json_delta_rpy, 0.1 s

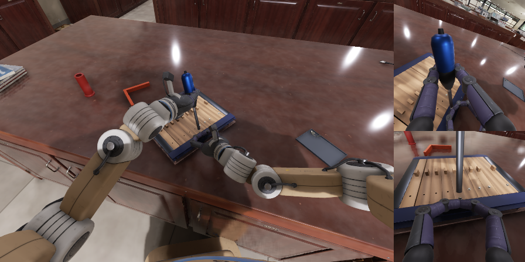R 510 -79 34, 85 32 -41, 35 -94 0, 0, tips 0 -5 130, 0 5 130. L 550 -74 194, 75 -59 -30, -48 -80 37, 25, tips 0 -5 151, 0 -47 156. Base. Head -8 50. Camera 103 -12 546, 63 -9 -77, -14 -99 0

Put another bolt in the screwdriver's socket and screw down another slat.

{"right": {"position": {"x": 0.2, "y": 0.0, "z": -1.1}}, "left": {"position": {"x": -0.6, "y": -0.1, "z": -0.7}, "grip": 0.08, "index": {"index_x": 0.0, "index_y": -1.0, "index_z": 2.0}}}
